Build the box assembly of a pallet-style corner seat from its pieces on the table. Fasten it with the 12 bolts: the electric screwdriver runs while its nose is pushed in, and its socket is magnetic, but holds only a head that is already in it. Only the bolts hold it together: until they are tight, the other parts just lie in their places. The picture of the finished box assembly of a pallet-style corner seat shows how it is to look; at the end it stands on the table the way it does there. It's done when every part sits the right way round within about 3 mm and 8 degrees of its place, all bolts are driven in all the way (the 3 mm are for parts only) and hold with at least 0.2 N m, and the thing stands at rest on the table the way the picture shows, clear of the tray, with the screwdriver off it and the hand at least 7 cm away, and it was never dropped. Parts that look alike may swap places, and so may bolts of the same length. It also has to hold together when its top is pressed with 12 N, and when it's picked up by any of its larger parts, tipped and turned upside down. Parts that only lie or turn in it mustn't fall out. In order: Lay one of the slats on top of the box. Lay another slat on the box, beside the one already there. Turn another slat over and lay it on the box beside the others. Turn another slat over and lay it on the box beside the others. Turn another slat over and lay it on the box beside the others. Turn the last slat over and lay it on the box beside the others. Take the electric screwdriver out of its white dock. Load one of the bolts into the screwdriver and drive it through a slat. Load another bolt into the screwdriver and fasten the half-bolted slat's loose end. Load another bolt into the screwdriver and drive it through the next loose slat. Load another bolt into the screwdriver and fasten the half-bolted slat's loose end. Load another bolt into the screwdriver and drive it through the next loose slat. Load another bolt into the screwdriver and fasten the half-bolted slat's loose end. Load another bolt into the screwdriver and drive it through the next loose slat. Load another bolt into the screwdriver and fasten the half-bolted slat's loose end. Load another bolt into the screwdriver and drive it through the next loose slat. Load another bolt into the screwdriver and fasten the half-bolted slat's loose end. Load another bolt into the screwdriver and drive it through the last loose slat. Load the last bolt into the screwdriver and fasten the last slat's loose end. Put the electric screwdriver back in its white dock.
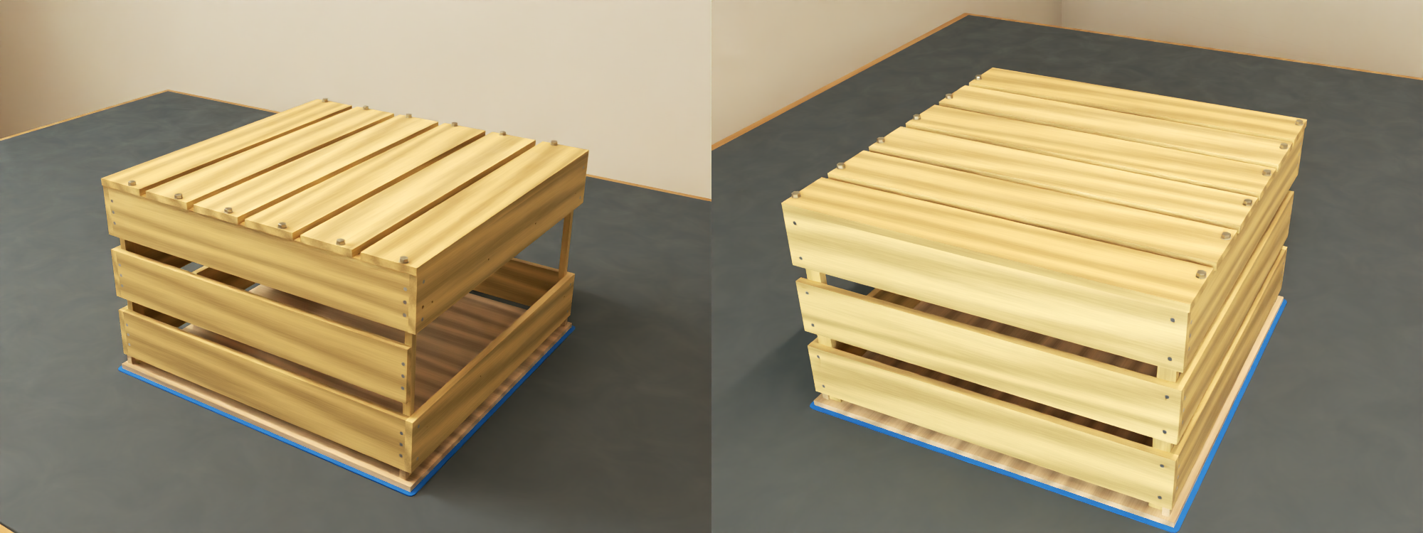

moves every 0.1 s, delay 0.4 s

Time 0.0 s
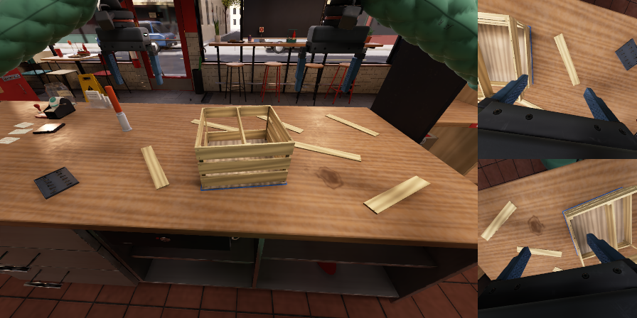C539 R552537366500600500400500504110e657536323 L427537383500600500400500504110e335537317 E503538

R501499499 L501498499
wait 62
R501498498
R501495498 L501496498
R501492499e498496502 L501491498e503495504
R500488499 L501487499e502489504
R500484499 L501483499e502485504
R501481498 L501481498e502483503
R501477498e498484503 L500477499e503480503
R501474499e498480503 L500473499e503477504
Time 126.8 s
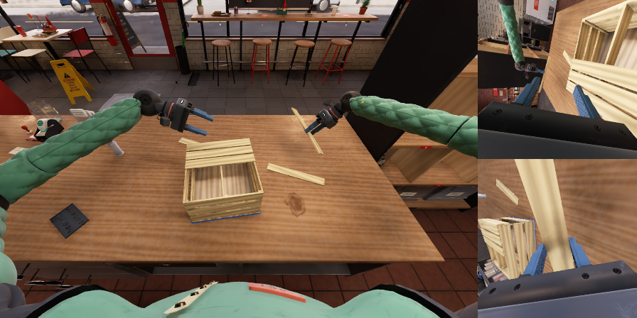C549 R586644420438578500573559535045e672573308 L474603380590543500457590499066e331602296 E500548

R458470472495503516500e501507497 L530491500500499488500
R458470471495503516500 L530492500500500488500
R458469472495503515500 L528492500500500489500
R459470471495502515500 L526493500501500491500
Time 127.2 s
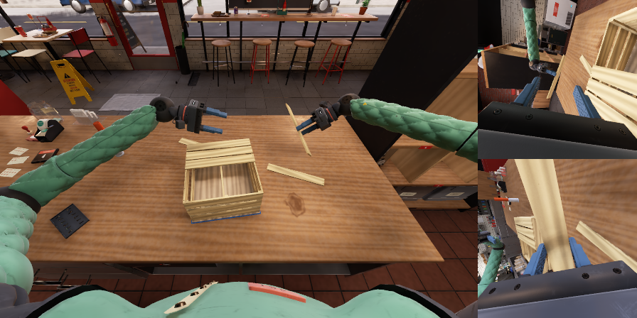C549 R568632408422562500560575526045e676574302 L487600381597526500474597500066e339614301 E500548

R459471471495502516500 L524494500501499492500
R459471472495502516500 L520494500500499493500
R458470471494502516500 L516496500500500495500e519512508
R460471472494501515500 L511497500500500497500
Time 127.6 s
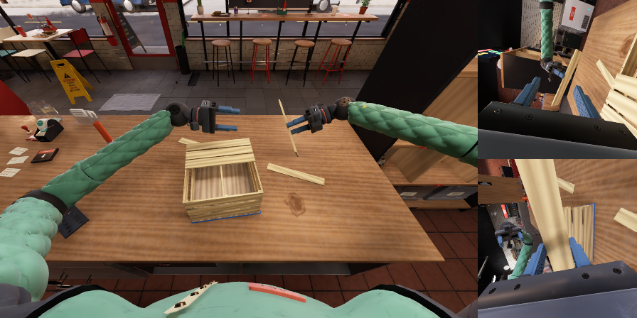C549 R550620396410544499543589518045e677576298 L500597382600510500490600500066e349624305 E500548

R461472472495501515500 L509497499
R464474475496501514500 L506499498500500499500
R469477477496501512500 L504499499
R478484483497500509500
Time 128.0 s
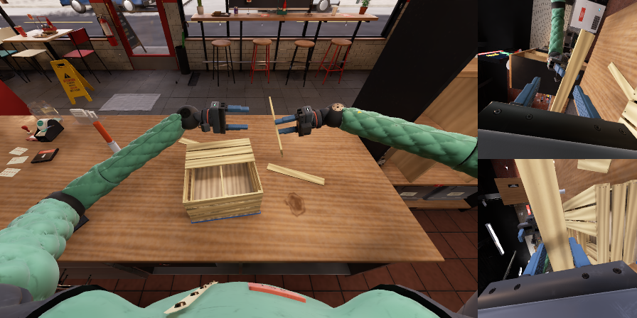C549 R533608384402522499522597508045e677581297 L509596383600501500499600500066e357631308 E500548

R486489489498500506500e493510506
R492493494499500503500
L499498498
hold
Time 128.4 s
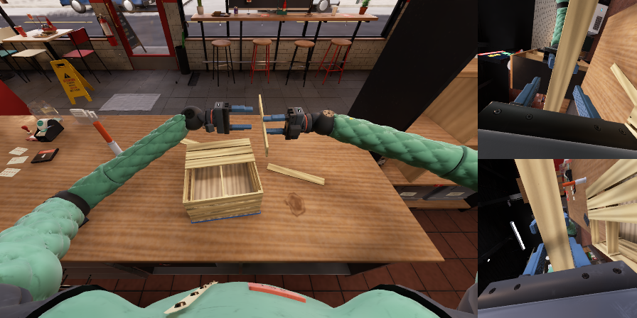C549 R519598374400504499504600502045e675589298 L512596383600500501500600500066e360632309 E500548

hold
hold
hold
hold
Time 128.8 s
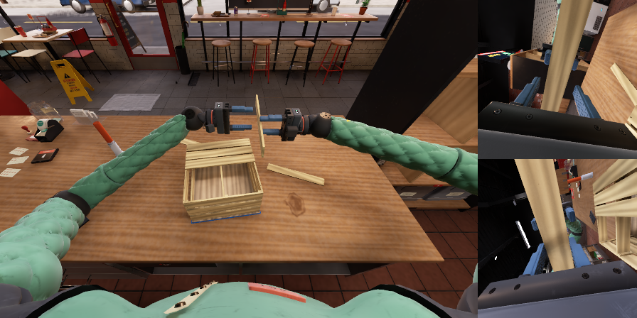C549 R517596372400500499500600500045e674591298 L512596383600500501500600500066e360633309 E500548

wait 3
L500499499500500500491
L505499499
L509498499
L513498499
L513498499501499500500
L509498499
L504498499
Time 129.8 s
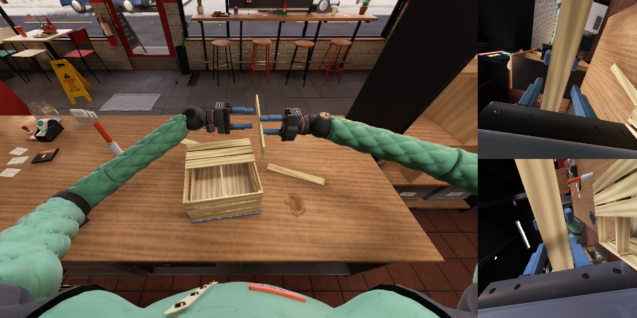C549 R517596373400500499500600500045e674591298 L513596383600500501500600500057e361633310 E500548

hold
hold
L499499499500500500460
L500499499500500500460
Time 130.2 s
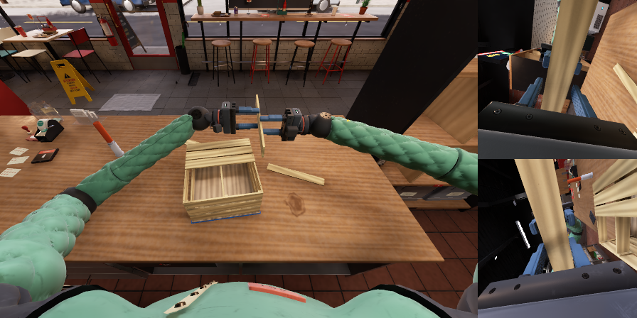C549 R517596373400500499500600500045e674591298 L518596383600500501500600501057e364633312 E500548

L500498499500500500460
L499499499500500500490
L499499498500500500490
L499499498500500500490
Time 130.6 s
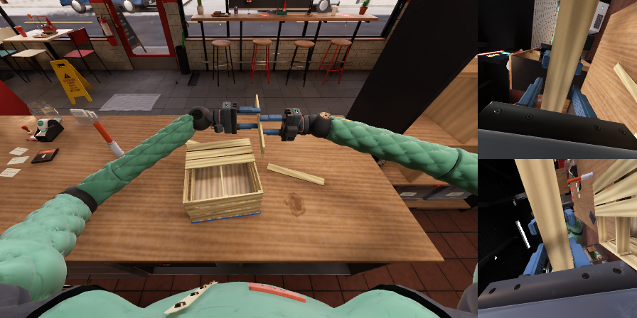C549 R517596373400500499500600500045e674591298 L518596383600500501500600501053e364633313 E500548

hold
hold
hold
hold
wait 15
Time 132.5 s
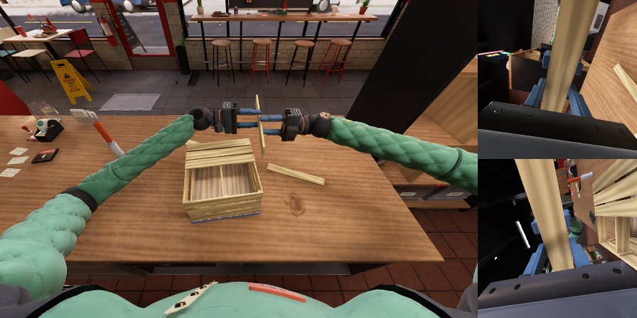C549 R517596372400500499500600500045e674591298 L519596383600500501500600501045e364633313 E500548

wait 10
R498498499500500500514
hold
hold
L499498499
R500499498
R513499498
R530498499 L499498498
R539498499
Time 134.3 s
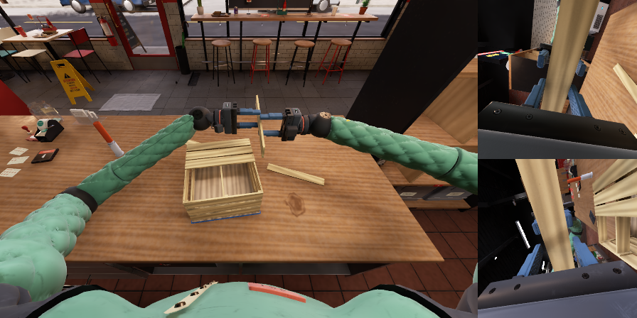C549 R517596373400500499500600500059e674591298 L519596383600500501500600501045e364633313 E500548

R540498498
R529497497
R518497497500500499500 L498499499499500499500
R514497498500500496500 L497495499
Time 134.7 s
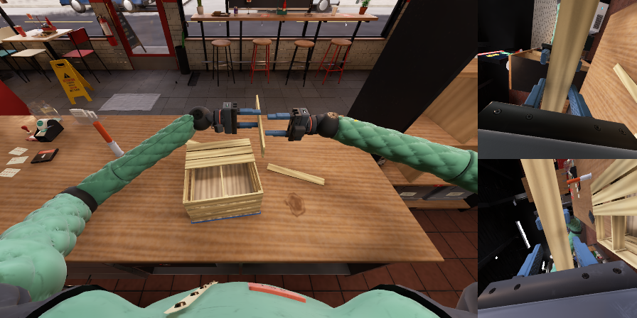C549 R525596372400500499500600500059e677589293 L519596382600500501500600501045e365633313 E500548

R521500497500500492511 L496489498501500500500
R528503495500500486500 L494482494504500504500
R534508494500500480500 L490480489507500507500
R535511494500499475500 L484481486511501511500
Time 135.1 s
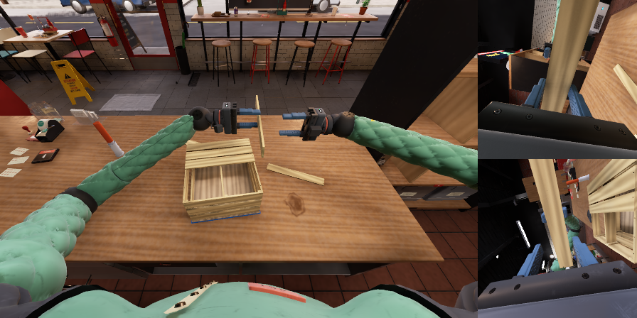C549 R537596372400501499501600500059e682586285 L518596383600500501500600500045e364633313 E500548

R534514494500499472500 L480486483514502516500e474456510
R533516495500500470500 L477496482517503520500
R534517495500500469500 L476506481520504522500
R535517494500500469500 L477515481520506523500
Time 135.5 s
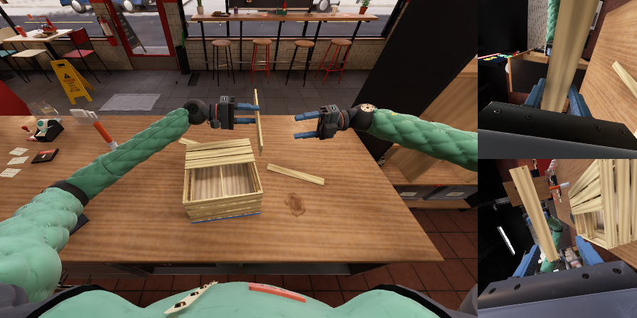C549 R550599371403524499524597500070e687575277 L515589380600507501493599507045e360626315 E500548

R538517495500500469500 L478521482520508523500
R537516495500499470500 L480525484518509523500
R537516494500499470500 L481529487518510524500
R536516494500500469500e496494514 L482531488517512524500e500479511
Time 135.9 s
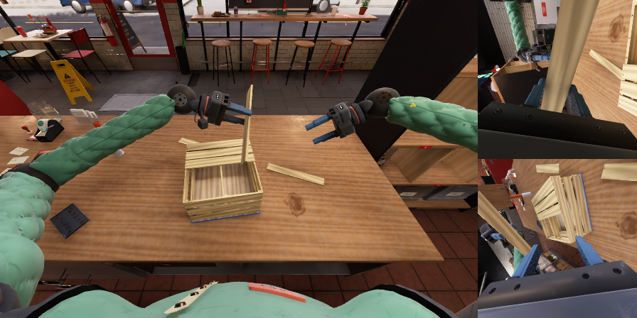C549 R565606369423563499563577501070e690565273 L506590372593536503466587534045e348607317 E500548

R535515495500500470500 L484531490515513524500
R531512495499499473500 L485531491514514524500
R526510495499499477500 L487531492513515524500
R519507496500499483500 L487533493512516524500
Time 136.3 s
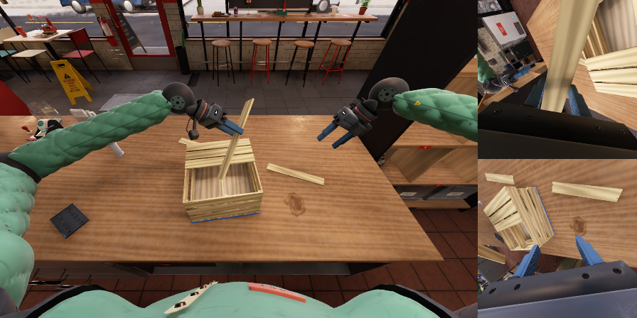C549 R583614367457590500590543501070e690561273 L498602366576565505447558561045e343596317 E500548

R512504497500500489500 L488532494511517524500
R506501497500500494500 L489532495509517525500
L490531496507517524500
L492529497506516522500e525492522
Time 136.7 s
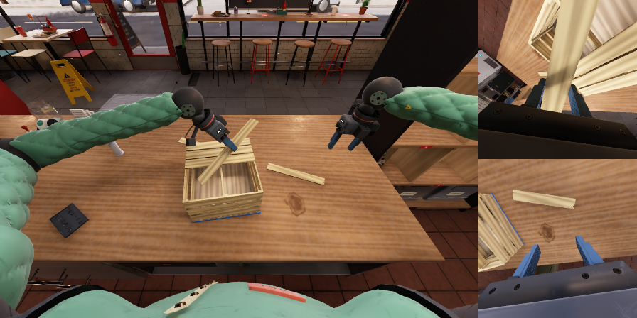C549 R596619366492600500600508501070e689559276 L492616363550586506448525582045e345589323 E500548

L493527498505515519500
L494522499503510514500
L496520498501507510500
L497514499501505507500
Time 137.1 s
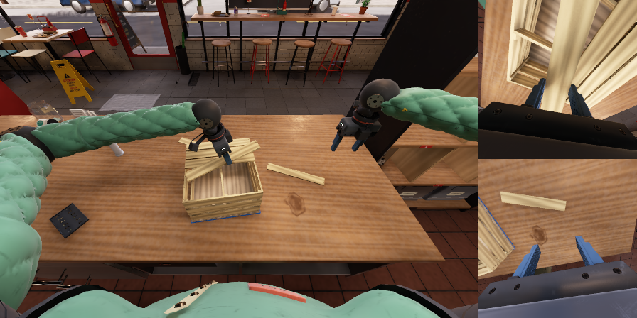C549 R598620366499600500600501501070e689559277 L488630361519598509467498594045e353586331 E500548

L498511498501503504500
L498507498
L499504498500501501500
L499502499
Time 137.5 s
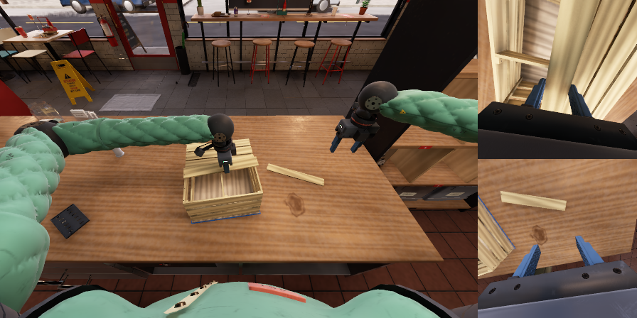C549 R598621366499600500600501501070e688559277 L486641361501599511483490598045e360586337 E500548

L499500499
hold
hold
hold
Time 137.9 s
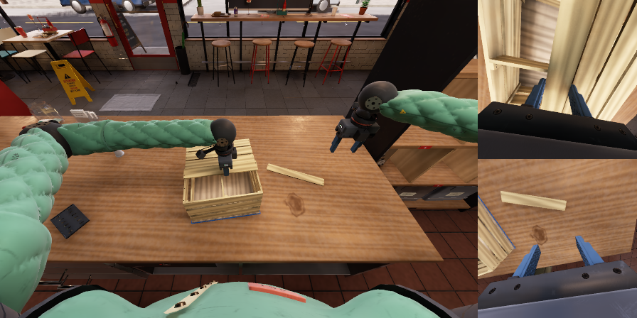C549 R598621366499600500600501501070e689559277 L486645361499599511485489598045e362587338 E500548

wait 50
L499499499
L499501499501500500500
L499503500502500500500
L499504500503500500500
L500503500
L500502499501500500500
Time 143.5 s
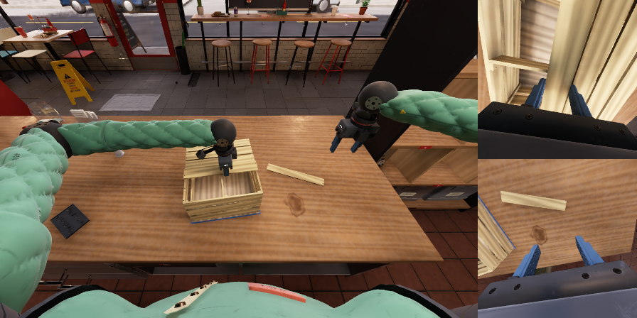C549 R598621366499600500600501501070e688559277 L485645361499599511485489598045e362587338 E500548

hold
hold
hold
L499499499
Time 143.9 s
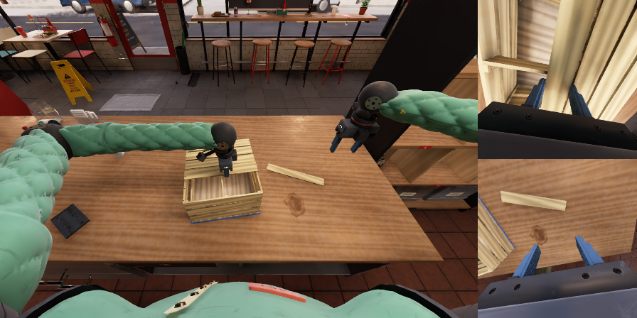C549 R598621366499600500600501501070e688559277 L486647361498599514485486598045e362588338 E500548

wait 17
L498499499
hold
L498499499
hold
hold
hold
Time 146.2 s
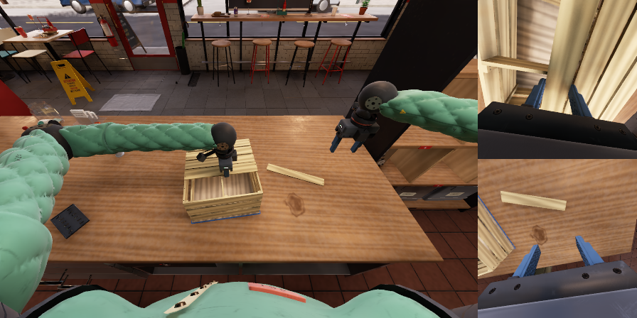C549 R598621366499600500600501501070e688559277 L485647361498599514485486598045e362588338 E500548

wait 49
L499499499500500500515
L499499499500500500508
hold
L499499499
hold
hold
R499500499500499499500
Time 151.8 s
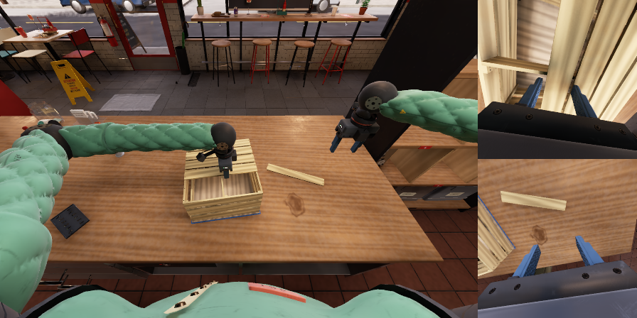C549 R598621366499600500600501501070e688559277 L485647361498599514485486598060e361588338 E500548

R498504501500497499500 L499496499
R496510504500493500500 L499493499
R493518508500488500500 L499488499
R490525511500483500500 L498486499
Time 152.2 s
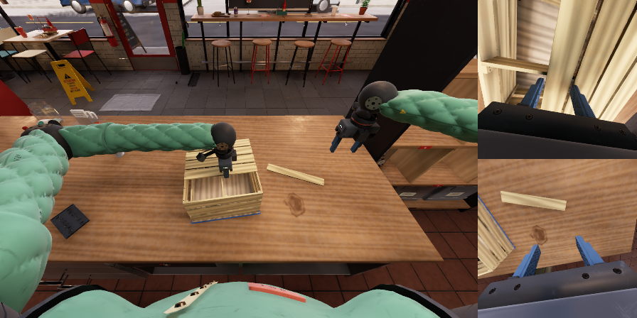C549 R598621366500600500600500501070e688559277 L485647361498599514485486598053e361588338 E500548

R487533513500478500500 L495487500
R486539515500474500500 L489488500
R485542516500473500500e486515530 L479487500
R485542517501473500500 L469484501499500500517
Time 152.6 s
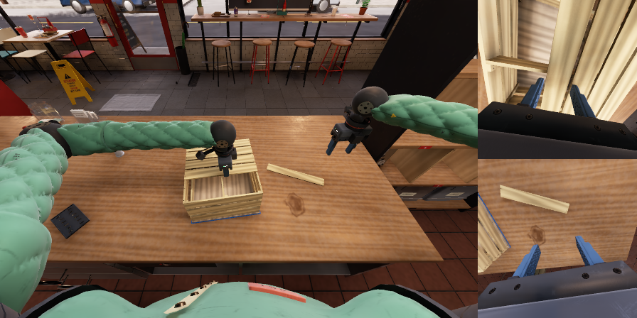C549 R596627368500600500599500514070e687561280 L485644361498599514485486598053e361587338 E500548

R485543517501473500500 L459481500e468483477
R486543516501473500500 L452480501498500500500
R486543515501473500500 L449483500497500500500
R487544514501473500500 L448486500497500500500
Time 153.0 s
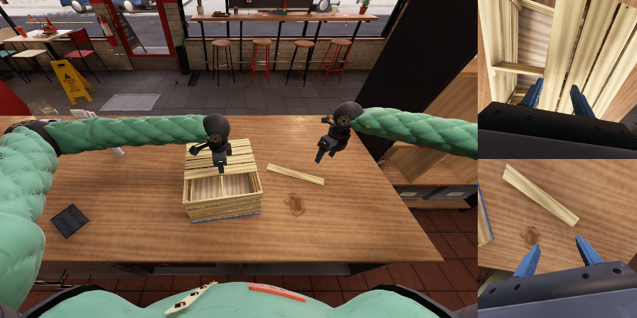C549 R591644375500600499586501550070e683566290 L479638361498599514485486598053e357583335 E500548

R488540514501477500500 L448487501498500499500
R490536512500481500500 L448488501497500499500
R492529509500486500500 L448489501497500500500e471485463
R495521506501491500500 L448489501497500500500
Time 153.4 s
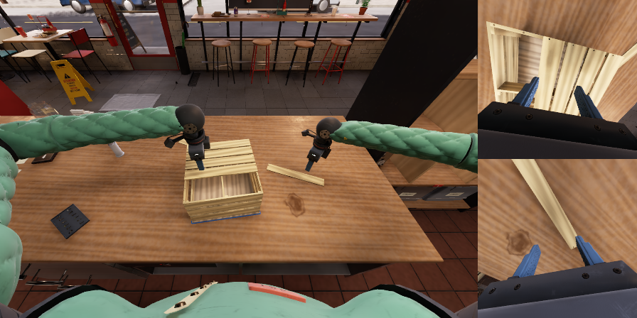C549 R585665383500600499559500581070e677573300 L459632362499599511485489598070e342577323 E500548

R497513503501496500500 L447489501
R498506501 L447489501498500500500
R499502500 L447490500497500500500
L450491501497500500500
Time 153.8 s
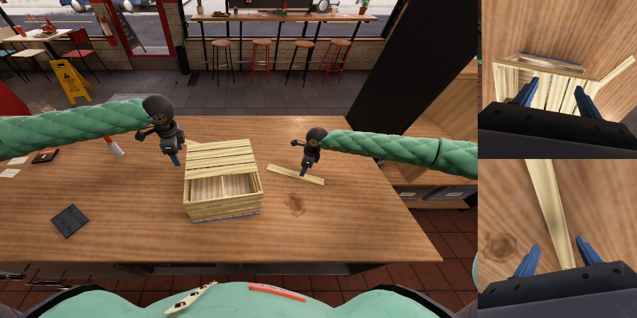C549 R582678387500600499538501592070e671580308 L440628363500600507485493599070e327571304 E500548

L455491501498500500500
R500499499 L462492501498499500500
L474495501
L485496501499500501500e499496498
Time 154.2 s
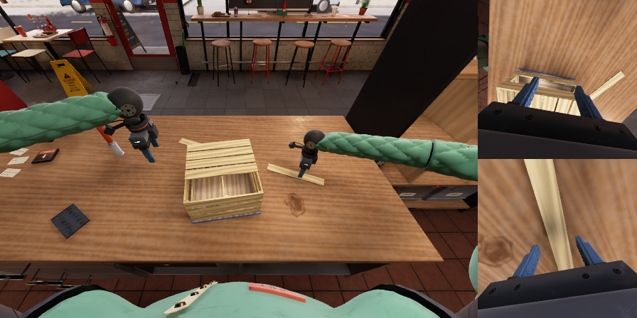C549 R581682389500600500535500594070e670582310 L415623363500600503485497599070e316566286 E500548

L494497500
L499498499
hold
hold
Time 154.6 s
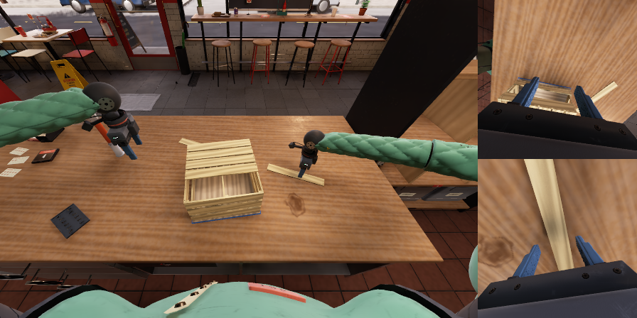C549 R581682389500600500535500594070e670583310 L401621364501600500485500599070e312563274 E500548

hold
hold
hold
hold
hold
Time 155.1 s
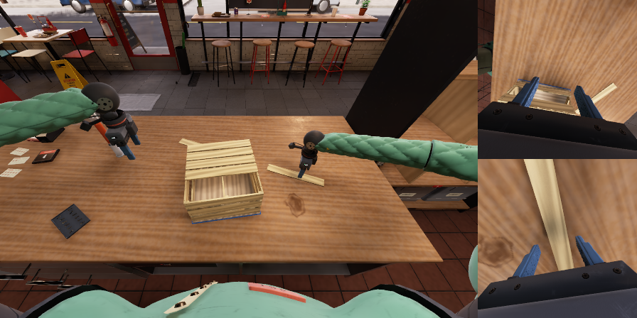C549 R581683389500600500535500594070e670583310 L400622364500600500485500599070e312563274 E500548

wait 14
R501501499500500500487
R500505499
R500511499 L502498499500500499500
R501516500 L506497499500498498500
R502518500 L511497500500496496500
R501516500 L515496500500495494500
R500512499500499501500 L517495500499494493500
